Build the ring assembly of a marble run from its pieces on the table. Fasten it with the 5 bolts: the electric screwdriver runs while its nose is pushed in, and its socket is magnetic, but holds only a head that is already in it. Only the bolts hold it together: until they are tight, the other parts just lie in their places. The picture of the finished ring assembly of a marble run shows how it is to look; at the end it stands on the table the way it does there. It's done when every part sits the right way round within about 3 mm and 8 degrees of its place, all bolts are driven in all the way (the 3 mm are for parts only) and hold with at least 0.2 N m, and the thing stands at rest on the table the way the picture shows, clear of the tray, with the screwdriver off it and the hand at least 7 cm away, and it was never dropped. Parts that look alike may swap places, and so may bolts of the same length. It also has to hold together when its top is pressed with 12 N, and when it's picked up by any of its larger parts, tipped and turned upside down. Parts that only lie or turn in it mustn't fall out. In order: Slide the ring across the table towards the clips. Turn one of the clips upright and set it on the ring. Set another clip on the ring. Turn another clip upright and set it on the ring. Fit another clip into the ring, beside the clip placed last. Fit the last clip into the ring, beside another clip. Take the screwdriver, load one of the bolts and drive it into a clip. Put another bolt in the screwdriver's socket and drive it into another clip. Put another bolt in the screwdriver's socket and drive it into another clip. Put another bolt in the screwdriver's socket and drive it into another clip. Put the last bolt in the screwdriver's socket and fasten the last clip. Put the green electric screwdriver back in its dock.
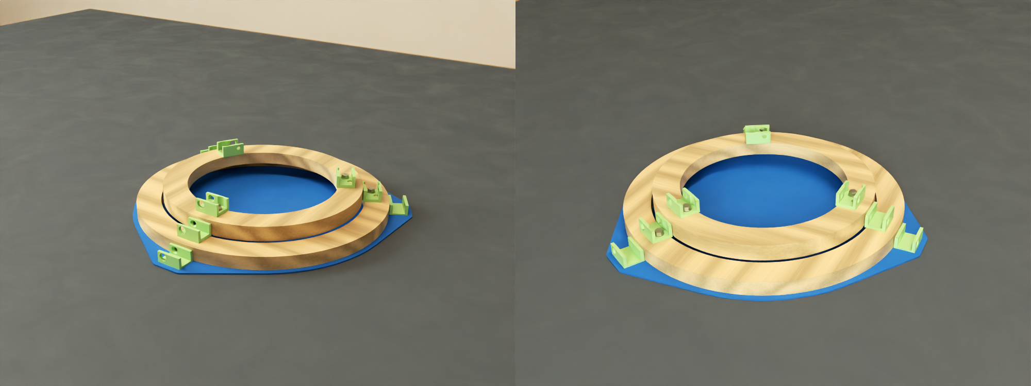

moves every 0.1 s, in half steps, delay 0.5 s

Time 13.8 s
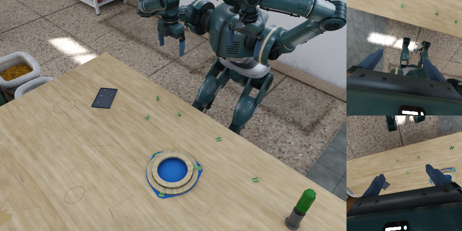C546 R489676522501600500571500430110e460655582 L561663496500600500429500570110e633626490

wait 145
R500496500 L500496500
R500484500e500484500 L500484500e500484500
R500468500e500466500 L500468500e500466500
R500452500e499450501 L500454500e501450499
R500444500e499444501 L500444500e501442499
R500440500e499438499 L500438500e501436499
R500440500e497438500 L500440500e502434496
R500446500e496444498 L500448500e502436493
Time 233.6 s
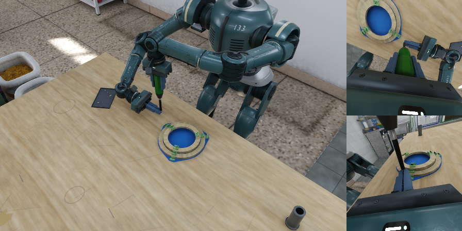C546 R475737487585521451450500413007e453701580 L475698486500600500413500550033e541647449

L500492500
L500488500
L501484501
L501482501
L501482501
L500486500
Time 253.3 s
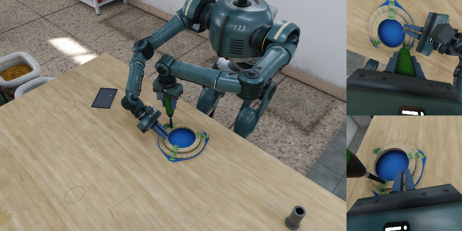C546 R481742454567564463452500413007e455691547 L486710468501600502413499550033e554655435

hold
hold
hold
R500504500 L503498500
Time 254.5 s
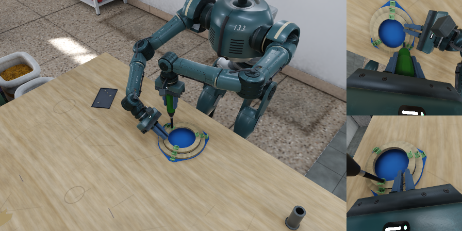C546 R481743454567564463452500413007e456692547 L487710469500600500413500550033e554655435

R500504500 L494500505
R501506501 L498502504
L501500501
L503500500
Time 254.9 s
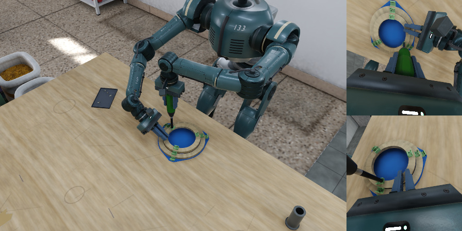C546 R481744454567564463451500413007e456692546 L487710469500600500413500550033e554655435

L504500499
L504502499
L503502497
L501506499
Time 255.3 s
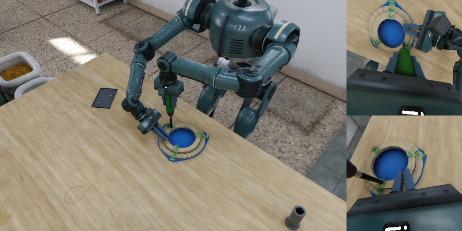C546 R481744454567563462451500413007e456692546 L487710470500600499413501550033e553655436

L500508500
L500508500
L500508500
hold
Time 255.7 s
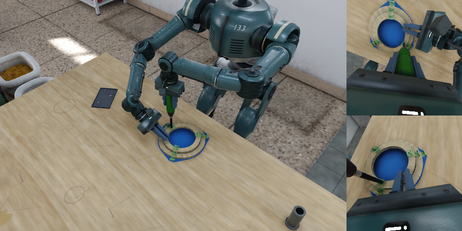C546 R481744454568563462451500413007e456692546 L487710470499600499413499550033e554655435

hold
L500508500
hold
hold
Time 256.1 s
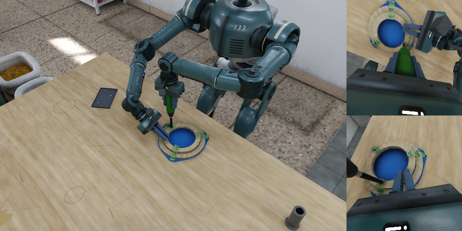C546 R481744454568563462451500413007e456692546 L487710470499600499413500550033e554655435

hold
L501508499
hold
hold
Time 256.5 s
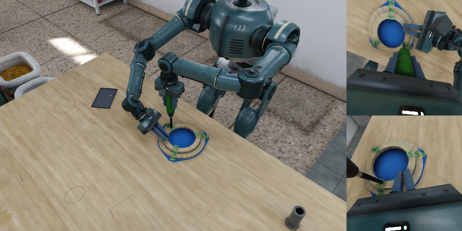C546 R481744454568563462451500413007e456692546 L487710470499600499413500550033e554655435

hold
L500508500
hold
hold
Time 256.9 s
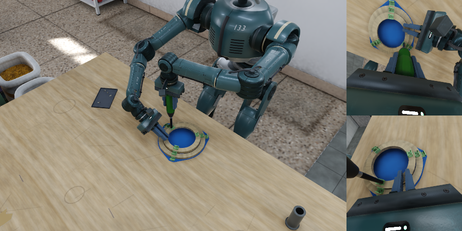C546 R481744454568563462451500413007e456692546 L487711470499600500413499550033e554655435

L501508499
L501510499
hold
hold
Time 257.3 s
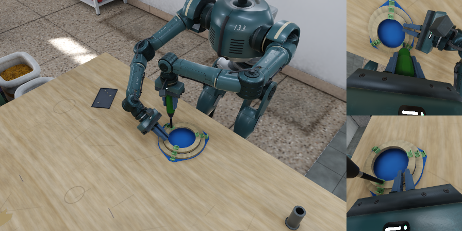C546 R481744454568563462451500413007e456692546 L487711470499600499413500550033e554655435

hold
hold
hold
L501510499
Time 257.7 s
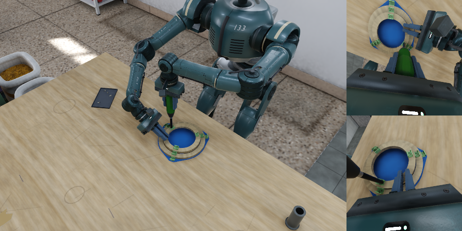C546 R481744454568563462451500413007e456692546 L487711470499600500413499550033e554656435

hold
hold
L500508500
hold
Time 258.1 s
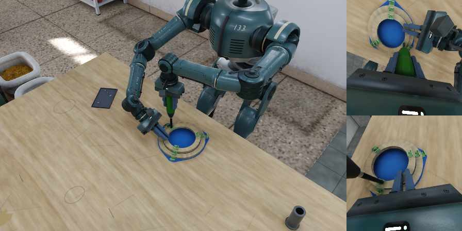C546 R481744454568563462451500413007e456692546 L487711470499600500413499550033e554656435

hold
hold
hold
hold
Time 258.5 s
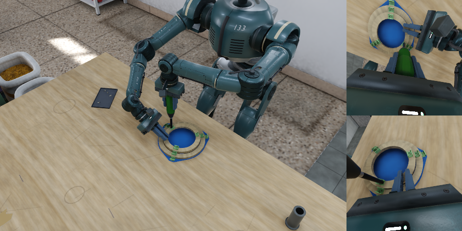C546 R481744454568563462451500413007e456692546 L487711470499600500413499550033e554656435

hold
hold
hold
hold
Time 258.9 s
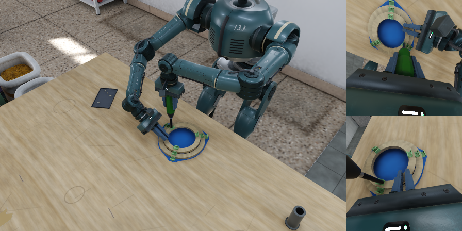C546 R481744454568563462451500413007e456692546 L487711470499600499413500550033e554656435

hold
hold
hold
hold
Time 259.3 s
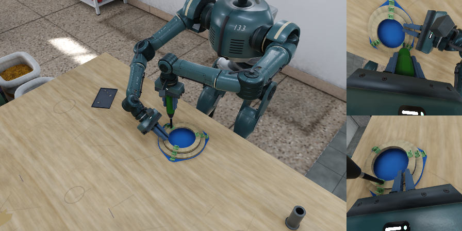C546 R481744454568563462451500413007e456692546 L487711470499600500413500549033e554656435

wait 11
R499508501
R499510501
L501506499
L501504499
L501500499
L500494500
L500488500
